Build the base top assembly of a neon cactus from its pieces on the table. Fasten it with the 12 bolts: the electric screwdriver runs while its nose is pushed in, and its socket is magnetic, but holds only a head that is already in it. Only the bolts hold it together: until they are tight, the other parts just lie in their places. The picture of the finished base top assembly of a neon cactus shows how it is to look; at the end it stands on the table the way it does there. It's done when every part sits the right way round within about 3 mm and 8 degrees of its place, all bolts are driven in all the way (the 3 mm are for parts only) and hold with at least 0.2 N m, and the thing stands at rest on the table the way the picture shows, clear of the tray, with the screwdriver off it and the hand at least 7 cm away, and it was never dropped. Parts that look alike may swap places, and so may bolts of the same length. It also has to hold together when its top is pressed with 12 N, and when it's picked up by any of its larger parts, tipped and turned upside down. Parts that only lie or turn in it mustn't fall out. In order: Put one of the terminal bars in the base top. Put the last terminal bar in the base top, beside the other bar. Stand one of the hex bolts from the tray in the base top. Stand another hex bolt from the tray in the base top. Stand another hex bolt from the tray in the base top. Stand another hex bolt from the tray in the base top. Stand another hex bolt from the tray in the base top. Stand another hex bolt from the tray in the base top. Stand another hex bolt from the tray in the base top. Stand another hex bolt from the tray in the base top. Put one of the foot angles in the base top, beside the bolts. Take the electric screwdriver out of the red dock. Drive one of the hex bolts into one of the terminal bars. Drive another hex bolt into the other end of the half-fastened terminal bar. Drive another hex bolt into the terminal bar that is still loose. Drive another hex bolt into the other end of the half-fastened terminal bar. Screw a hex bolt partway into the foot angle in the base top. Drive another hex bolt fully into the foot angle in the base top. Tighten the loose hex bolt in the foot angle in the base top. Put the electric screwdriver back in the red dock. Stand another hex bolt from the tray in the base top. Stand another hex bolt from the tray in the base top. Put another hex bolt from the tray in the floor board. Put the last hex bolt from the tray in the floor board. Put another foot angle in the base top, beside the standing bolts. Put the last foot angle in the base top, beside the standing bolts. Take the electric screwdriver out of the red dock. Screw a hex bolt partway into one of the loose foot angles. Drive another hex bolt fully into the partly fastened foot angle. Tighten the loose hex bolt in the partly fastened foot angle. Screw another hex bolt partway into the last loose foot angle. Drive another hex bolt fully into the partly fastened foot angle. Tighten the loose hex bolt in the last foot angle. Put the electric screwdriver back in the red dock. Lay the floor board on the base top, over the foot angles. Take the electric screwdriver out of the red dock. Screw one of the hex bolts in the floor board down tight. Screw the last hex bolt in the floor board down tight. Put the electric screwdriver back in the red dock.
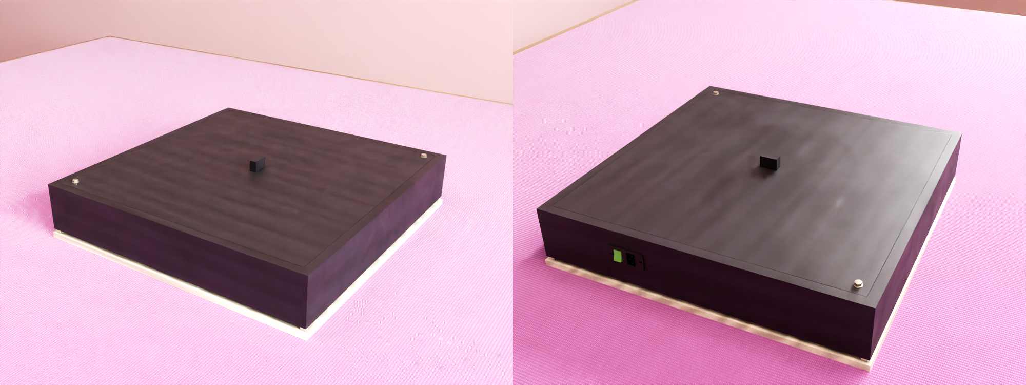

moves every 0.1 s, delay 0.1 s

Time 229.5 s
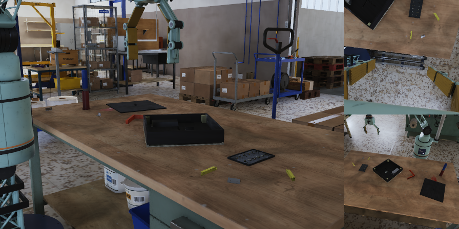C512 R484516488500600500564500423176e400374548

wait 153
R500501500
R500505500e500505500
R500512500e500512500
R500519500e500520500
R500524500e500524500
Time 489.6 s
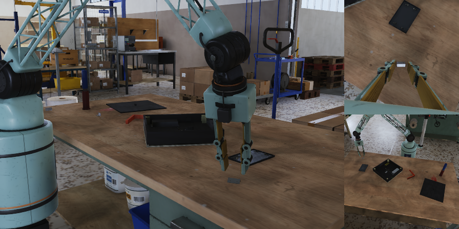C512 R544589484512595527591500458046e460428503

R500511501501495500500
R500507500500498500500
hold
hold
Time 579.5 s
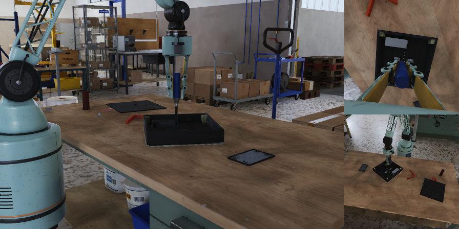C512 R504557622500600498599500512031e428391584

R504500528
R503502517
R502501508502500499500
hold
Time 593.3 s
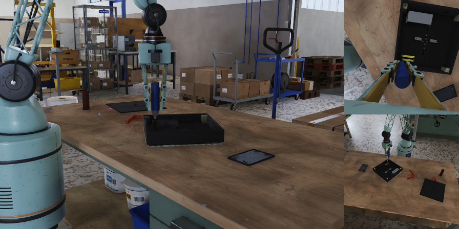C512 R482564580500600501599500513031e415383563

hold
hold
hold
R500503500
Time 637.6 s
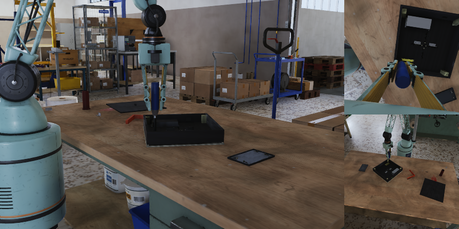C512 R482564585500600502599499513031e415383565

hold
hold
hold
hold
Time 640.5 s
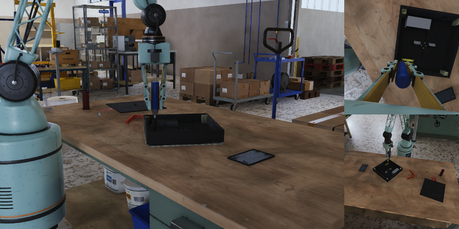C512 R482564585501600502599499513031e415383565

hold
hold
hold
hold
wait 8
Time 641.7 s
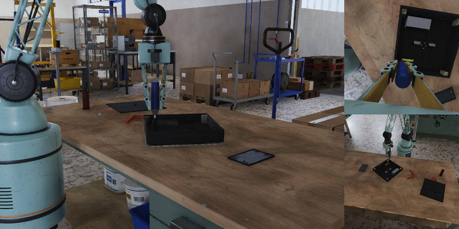C512 R482564585501600502599499512031e415383565

hold
hold
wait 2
R501497501
R503487503
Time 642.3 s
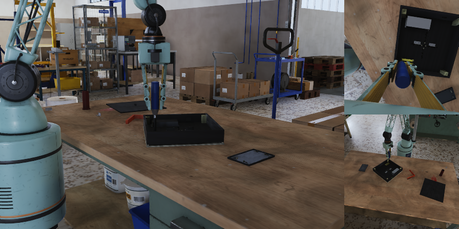C512 R482564585501600502599499512031e415383565

R510480508
R524484520
R536494532
R542499537499500500500
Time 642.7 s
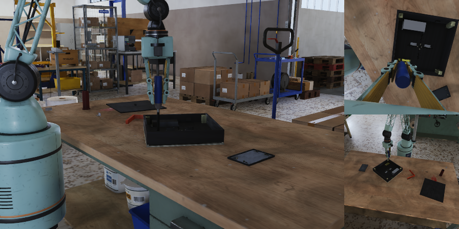C512 R489558591501600501599499512031e417384569

R542498535
R538499532
R530502525
R517508515
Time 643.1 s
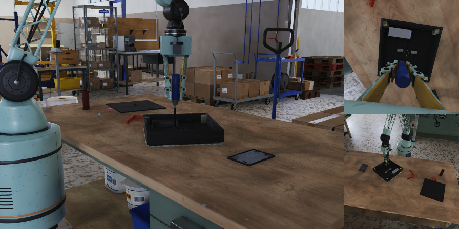C512 R506557606500600499599500512031e429390577

R507511506
R501507501
hold
hold
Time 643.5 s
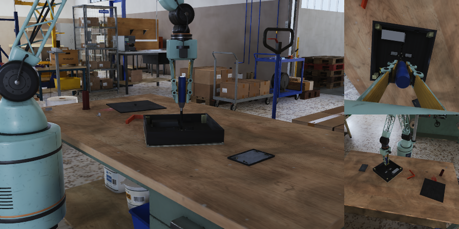C512 R509561608501600501599499512031e431391578

hold
hold
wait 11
R500500500
R499503500
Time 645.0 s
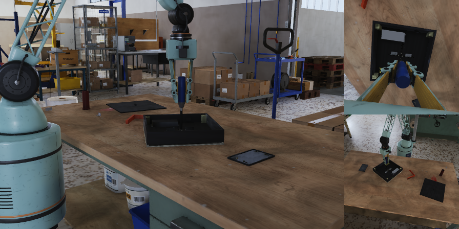C512 R509561608501600501599498512031e431391578

R497505501
R498506501
R499505500
R500505499
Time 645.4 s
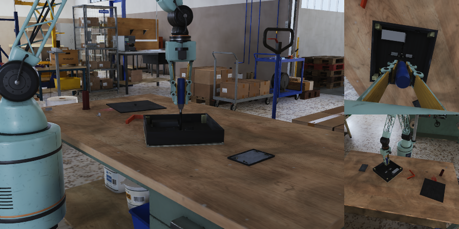C512 R508564609502600501599498512031e432392579

R499504499
hold
hold
R500502500
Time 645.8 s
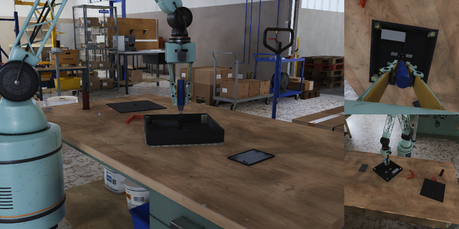C512 R508564608502600501599498512031e433392578

hold
R500496500
R500490500
R499484500
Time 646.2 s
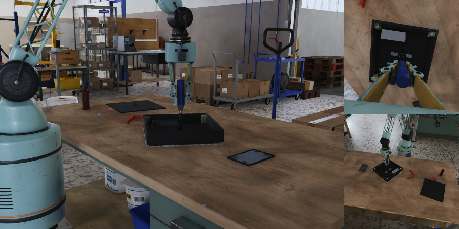C512 R508563608501600501599498512031e432392578

R499481500
R499482500
R500487500
R501492500
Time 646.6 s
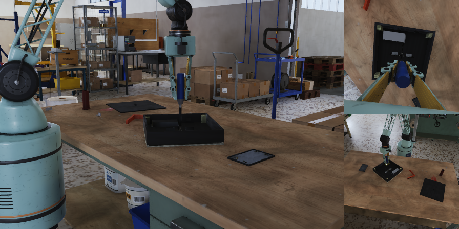C512 R508556608502600501599498512031e427389576

hold
hold
R500499500
hold
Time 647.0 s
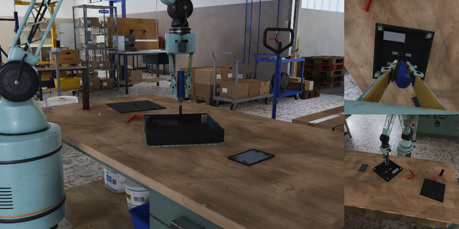C512 R508555608501600501599499512031e427389576

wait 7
R499499500
R493499504
R486499509
R482501512
R481505512
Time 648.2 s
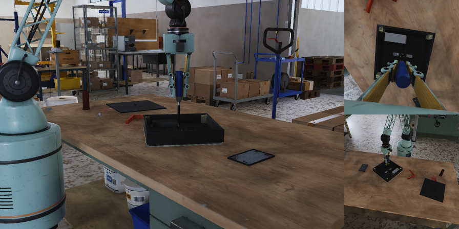C512 R504555611502600501599498512031e424388578

R487509509
R494510503501500501500
R499508500
hold
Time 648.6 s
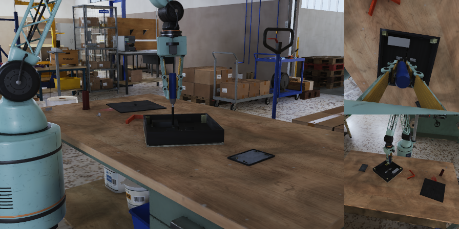C512 R499559614502600501599498512031e424389579

hold
hold
hold
hold
hold
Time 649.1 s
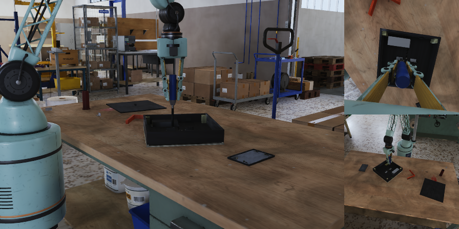C512 R499559614501600501599498512031e425389579

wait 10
R500500500
R500502501
R500502501
R500502500
hold
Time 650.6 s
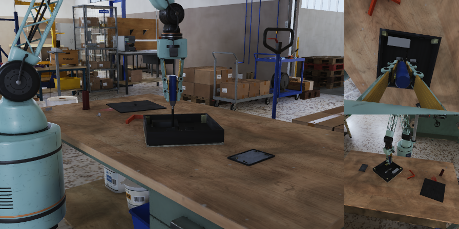C512 R500560614501600501599499512031e425389580

hold
hold
hold
hold
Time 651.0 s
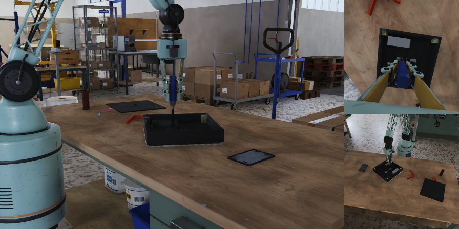C512 R500561614501600501599498512031e425389580

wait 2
R500501500
R499503500
R499504500
R500503500
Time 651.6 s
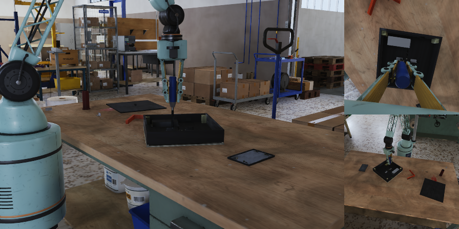C512 R499562614501600501599498512031e426390580

R500501500
hold
hold
hold
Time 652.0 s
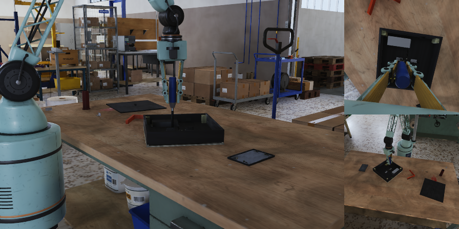C512 R499562614501600501599498512031e426390580

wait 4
R501500501
hold
R500500501
R499500501
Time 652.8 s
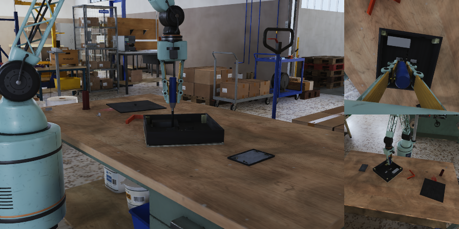C512 R499562614501600501599499512031e427390580

R499500500
R499500499
hold
R500500499
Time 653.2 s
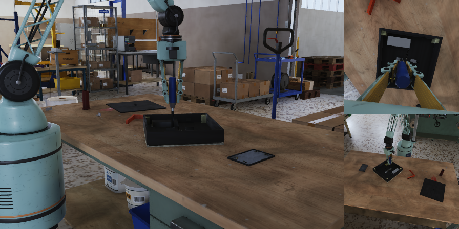C512 R499562614502600501599498512031e426390580

R501500499
R501500500
R501500501
hold
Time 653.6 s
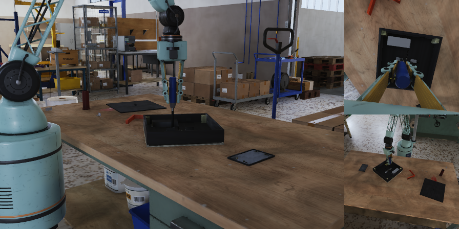C512 R499562614501600501599499512031e427390580

R501500501
R500500501
R499500501
hold
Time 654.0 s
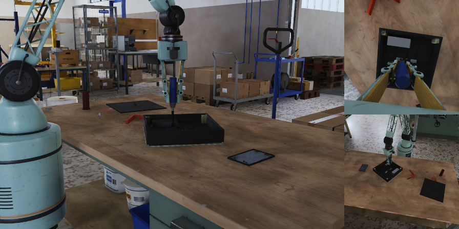C512 R499562614501600501599499512031e427390581

R500500500
hold
hold
hold
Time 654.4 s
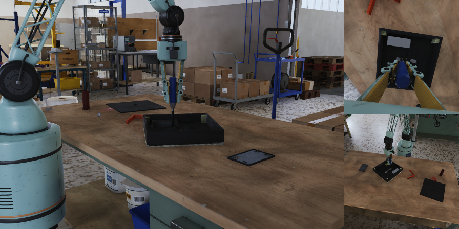C512 R499562614501600501599499512031e427390581

hold
R500500500
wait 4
R500501500
R500502500
R500504500
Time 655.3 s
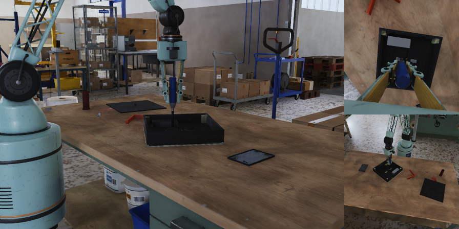C512 R499563614501600501599498512031e427390580

R500505500
hold
hold
hold
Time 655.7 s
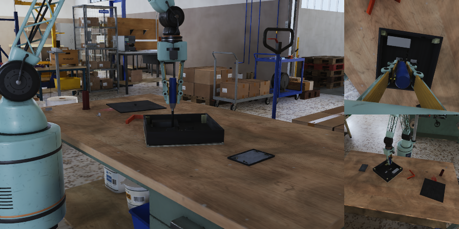C512 R499563614501600501599499512031e427390581

R499503500
hold
hold
R500503500
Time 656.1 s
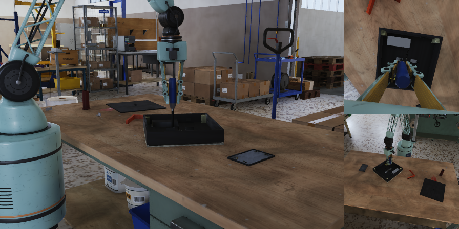C512 R499563614502600501599498512031e427390581

hold
hold
hold
hold
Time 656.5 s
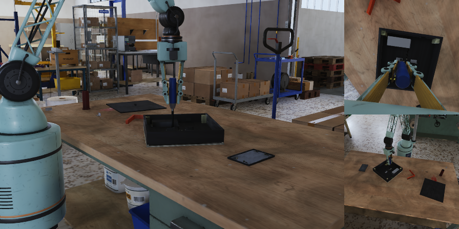C512 R499563614501600501599498512031e427390581

R500503499
hold
R500504500
hold
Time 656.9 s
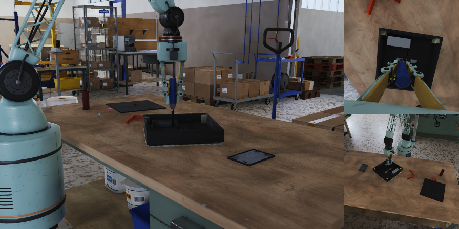C512 R499564614501600501599499512031e427390581

hold
hold
hold
R499502500
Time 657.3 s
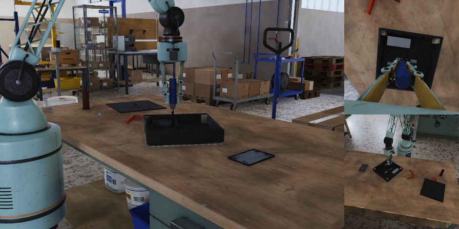C512 R499564614501600501599499512031e427390581

R499499499
R499498499
hold
hold
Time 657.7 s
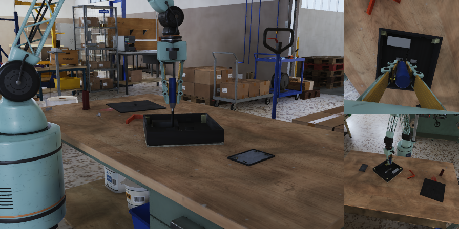C512 R499563614502600502599498512031e427390580

hold
hold
hold
hold
